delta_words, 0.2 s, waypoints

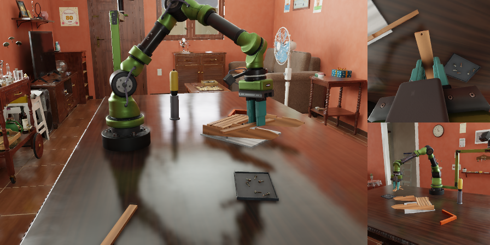R 213 258 940, 6 99 -8, 54 -10 -83, 22. Camera 382, 0 27 96, 100 2 0

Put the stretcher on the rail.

R right 22 up 6 away 46 tipnear 1 ccw 4 close 22
